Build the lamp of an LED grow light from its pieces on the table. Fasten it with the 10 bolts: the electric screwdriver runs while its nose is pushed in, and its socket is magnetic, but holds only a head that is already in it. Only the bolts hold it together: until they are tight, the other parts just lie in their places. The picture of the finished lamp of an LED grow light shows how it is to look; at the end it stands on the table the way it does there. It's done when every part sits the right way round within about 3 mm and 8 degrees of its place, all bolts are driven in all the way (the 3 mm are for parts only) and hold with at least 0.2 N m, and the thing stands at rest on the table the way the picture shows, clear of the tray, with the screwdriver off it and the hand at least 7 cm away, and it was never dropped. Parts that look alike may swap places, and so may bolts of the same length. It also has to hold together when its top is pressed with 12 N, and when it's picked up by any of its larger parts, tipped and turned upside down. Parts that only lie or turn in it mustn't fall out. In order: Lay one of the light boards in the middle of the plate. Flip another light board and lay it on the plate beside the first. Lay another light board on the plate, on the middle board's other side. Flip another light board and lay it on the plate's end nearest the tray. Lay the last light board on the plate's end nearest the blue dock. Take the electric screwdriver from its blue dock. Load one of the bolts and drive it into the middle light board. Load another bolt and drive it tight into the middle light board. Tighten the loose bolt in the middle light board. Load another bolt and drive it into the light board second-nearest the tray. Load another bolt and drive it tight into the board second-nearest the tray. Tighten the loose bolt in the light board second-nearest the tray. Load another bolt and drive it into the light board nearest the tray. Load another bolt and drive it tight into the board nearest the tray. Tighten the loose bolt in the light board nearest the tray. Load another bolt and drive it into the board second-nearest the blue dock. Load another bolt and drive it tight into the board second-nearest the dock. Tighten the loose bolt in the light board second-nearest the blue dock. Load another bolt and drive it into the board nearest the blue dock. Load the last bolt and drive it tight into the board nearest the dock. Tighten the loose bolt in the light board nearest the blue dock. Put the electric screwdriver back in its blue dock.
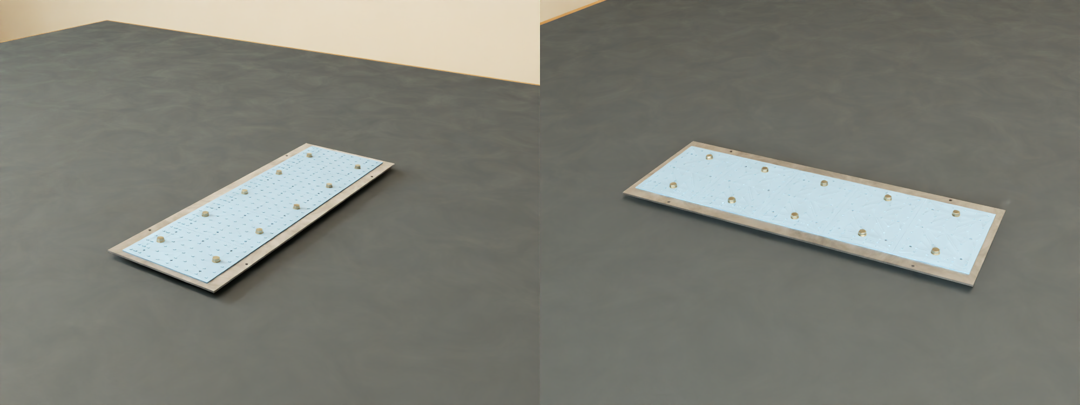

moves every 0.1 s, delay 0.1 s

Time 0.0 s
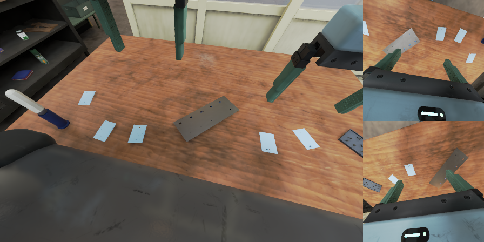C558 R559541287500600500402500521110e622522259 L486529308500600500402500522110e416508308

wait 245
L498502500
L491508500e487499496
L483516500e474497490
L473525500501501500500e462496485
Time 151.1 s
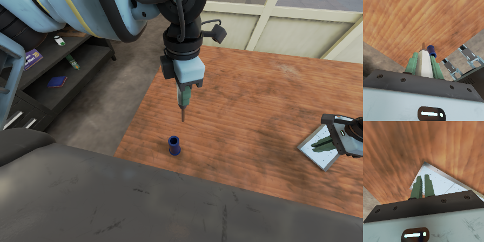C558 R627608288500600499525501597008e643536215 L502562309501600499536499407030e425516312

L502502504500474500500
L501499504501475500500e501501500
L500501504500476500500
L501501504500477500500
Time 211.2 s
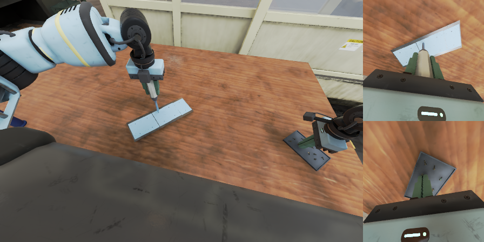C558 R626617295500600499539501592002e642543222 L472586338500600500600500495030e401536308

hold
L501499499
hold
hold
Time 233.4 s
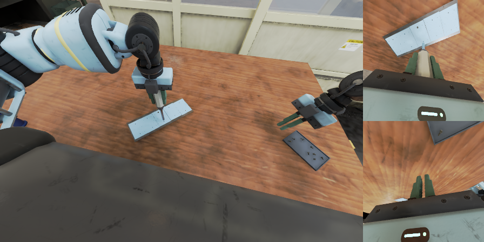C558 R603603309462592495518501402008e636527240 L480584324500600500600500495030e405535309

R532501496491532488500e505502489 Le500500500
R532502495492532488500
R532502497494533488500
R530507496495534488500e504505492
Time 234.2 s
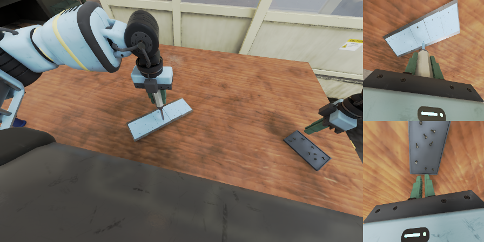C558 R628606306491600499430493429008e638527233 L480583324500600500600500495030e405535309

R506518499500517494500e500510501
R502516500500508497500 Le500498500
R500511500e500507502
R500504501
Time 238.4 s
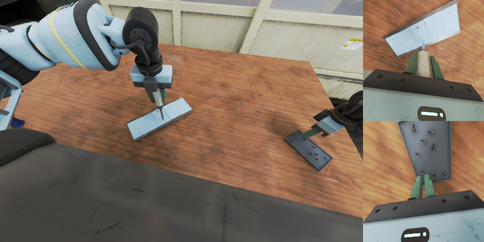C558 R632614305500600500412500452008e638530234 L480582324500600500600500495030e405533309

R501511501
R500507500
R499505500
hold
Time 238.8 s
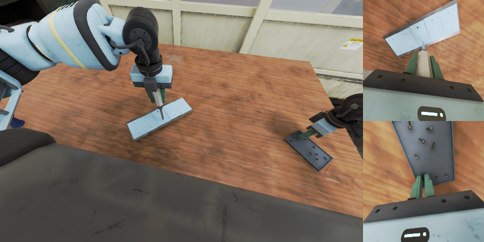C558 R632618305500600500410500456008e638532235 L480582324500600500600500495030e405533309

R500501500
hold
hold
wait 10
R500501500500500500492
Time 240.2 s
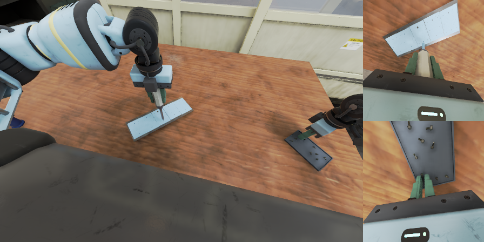C558 R632619305500600500410500456008e638532235 L480582324500600500600500495030e405533309

hold
hold
R500500499
R500497499
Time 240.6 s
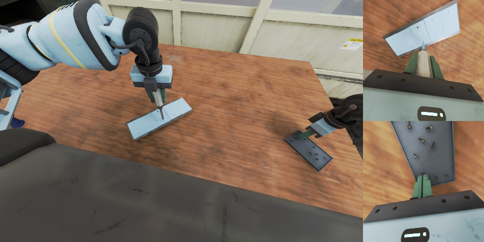C558 R632619305500600500410500456002e638532235 L480582324500600500600500495030e405533309

R500494500
R500492501
R500494500
hold
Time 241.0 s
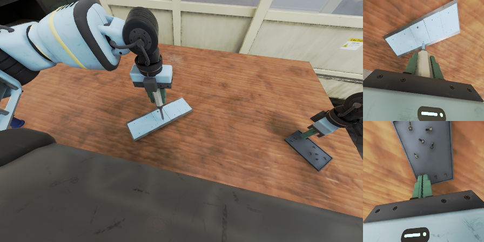C558 R632616305500600500410500456002e638531235 L480582324500600500600500495030e405533309

hold
hold
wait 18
L500501500
L500504501
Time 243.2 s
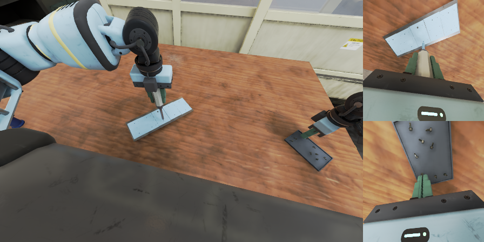C558 R632616305500600500410500456002e638531234 L480582324500600500600500495030e405533309

L499506502e499498500
Re500499501 L499505502
hold
hold
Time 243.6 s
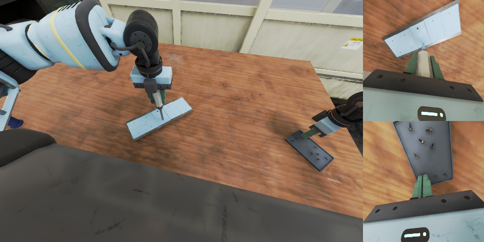C558 R632615305500600500410500456002e638530234 L480583324500600500600500495030e404532309

L500500500
R500500500
hold
hold
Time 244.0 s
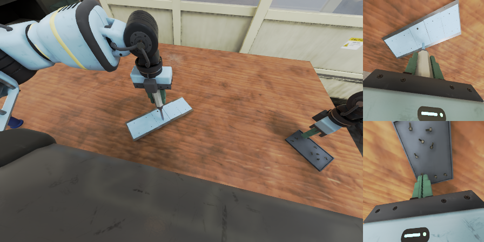C558 R632615305500600500410500456002e638530234 L480583324500600500600500495030e404532309

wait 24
L500502500
L500506500
L500505500
hold
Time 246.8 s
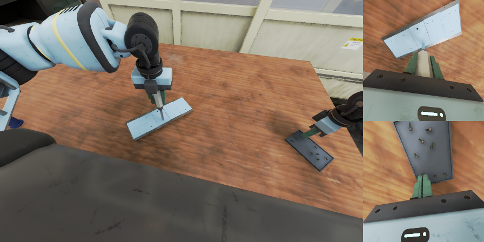C558 R632615305500600500410500456002e638530234 L480585324500600500600500495030e404533309

hold
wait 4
L500502500
L500506500
L500509500e500501500
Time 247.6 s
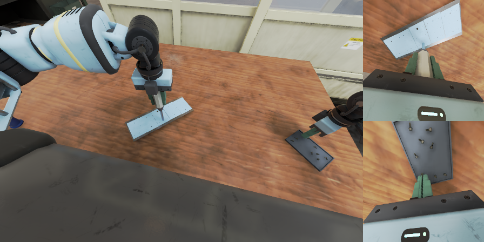C558 R632615305500600500410500456002e638530234 L480586324500600500600500495030e404534309

L500508500
hold
hold
hold
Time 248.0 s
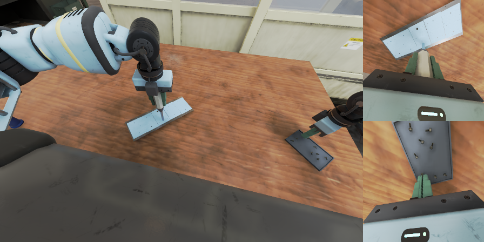C558 R632615305500600500410500456002e638530234 L480586324500600500600500495030e404533309

hold
hold
hold
hold
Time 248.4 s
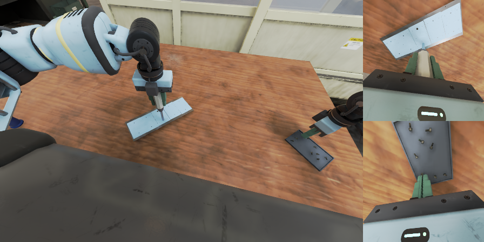C558 R632615305500600500410500456002e638530234 L480586324500600500600500495030e404533309

hold
hold
hold
hold
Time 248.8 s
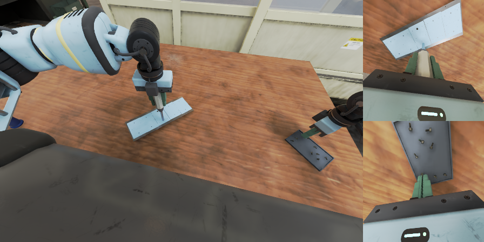C558 R632615305500600500410500456002e638530234 L480586324500600500600500495030e404533309

hold
hold
hold
hold
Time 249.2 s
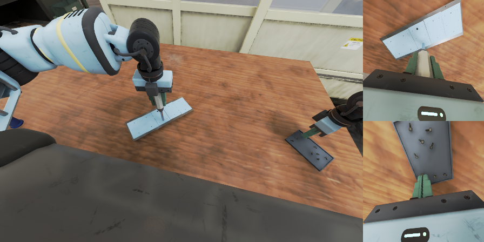C558 R632615305500600500410500456002e638530234 L480587324500600500600500495030e404533309

hold
hold
hold
hold
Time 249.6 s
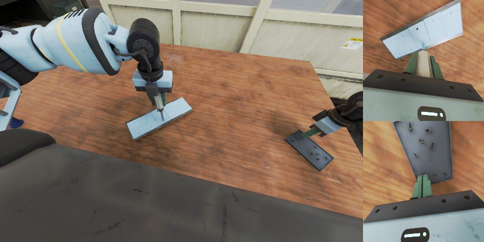C558 R632615305500600500410500456002e638530234 L480587324500600500600500495030e404533309

hold
hold
hold
hold
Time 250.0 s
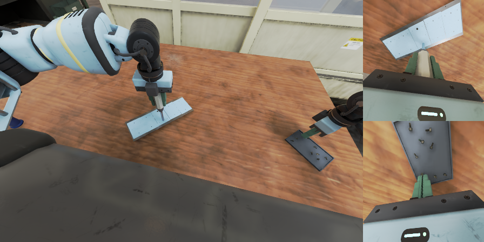C558 R632615305500600500410500456002e638530234 L480587324500600500600500495030e404533309

hold
hold
hold
hold
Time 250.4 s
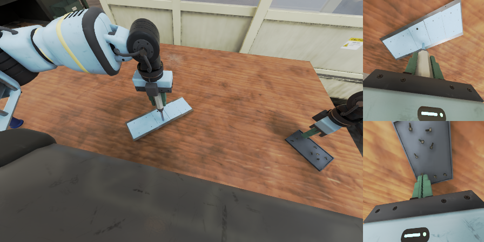C558 R632615305500600500410500456002e638530234 L480587324500600500600500495030e404533309

hold
hold
hold
hold
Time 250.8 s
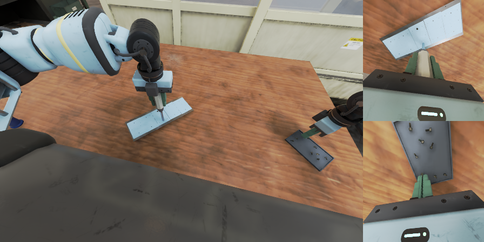C558 R632615305500600500410500456002e638530234 L480587324500600500600500495030e404533309

hold
hold
hold
hold
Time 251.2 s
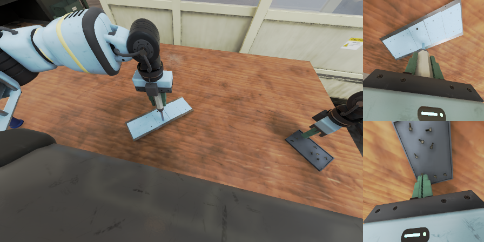C558 R632615305500600500410500456002e638530234 L480587324500600500600500495030e404533309

hold
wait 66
L498502501499500498500
L495500504497500495500
L491500506494500492500
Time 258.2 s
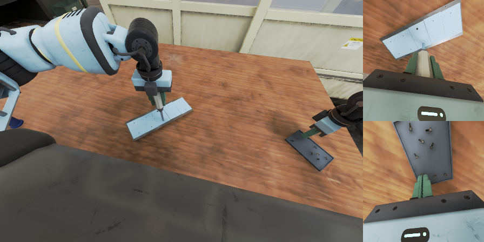C558 R632615305500600500410500456002e638530234 L479586324502600499600498495030e404533309

L488501508493500489500
L486503509492500487500
L485504510491500486500
L485504510490500486500
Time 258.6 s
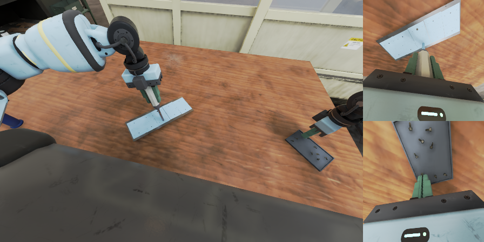C558 R632615305500600500410500456002e638530234 L474587328520597487598480496030e395537304

L486505510491500486500
L488504508493500488500
L491502506494500491500
L495499504496500494500
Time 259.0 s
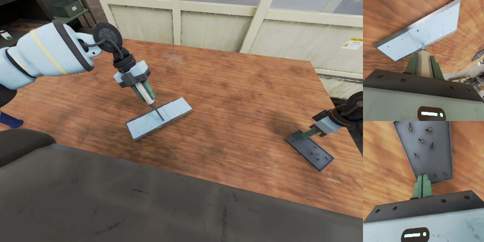C558 R632615305500600500410500456002e638530234 L468589332540588473591459500030e386543298

L498497502
L499490501501500502500
L500482501503500505500
L503477503508500511500e509480508
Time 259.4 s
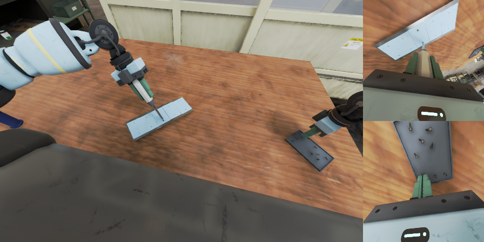C558 R632615305500600500410500456002e638530234 L468586333540588473591459501030e386543298

L506475506514500521500
L508480508516500525500
L509490506515500523500
L507501503511500516500
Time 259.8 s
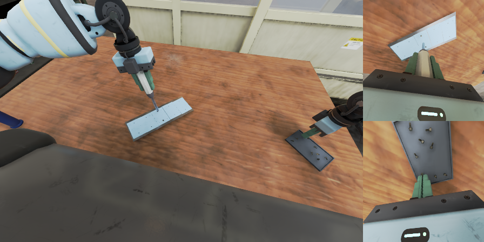C558 R632615305500600500410500456002e638529234 L470577335511599492599488495029e394533303

L504508501506500508500
L501509500502500503500
L500504500
hold
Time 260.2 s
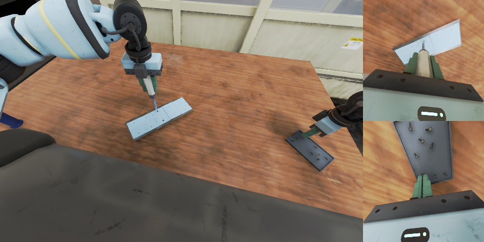C558 R632615305500600500410500456002e638529234 L472580336500600500600500495030e400531307

hold
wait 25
L500503501
L501509502
L501511503
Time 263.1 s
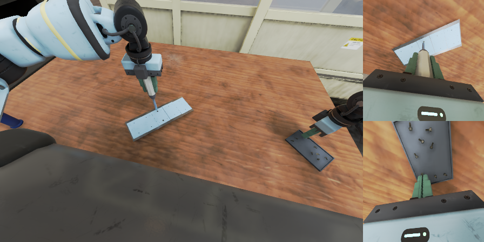C558 R632615305500600500410500456002e638530234 L472582336500600499600500495030e400532307

L501506502
hold
hold
L500499500
hold
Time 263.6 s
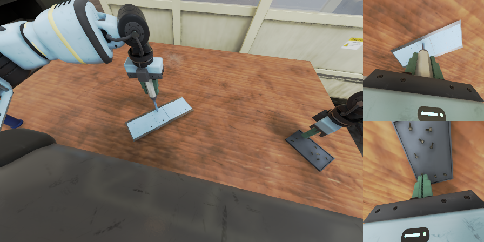C558 R632615305500600500410500456002e638529234 L472584337500600500600500495030e401533307

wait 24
L500501500e500505500
L500506500
L500510500
L500509500
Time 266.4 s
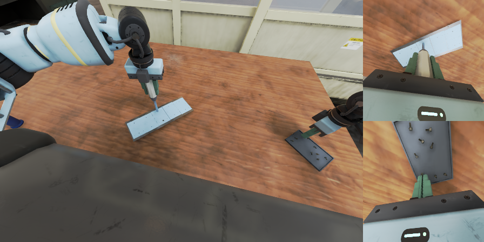C558 R632615305500600500410500456002e638530234 L472586337500600499600500495030e401535307

hold
L500505500
hold
hold
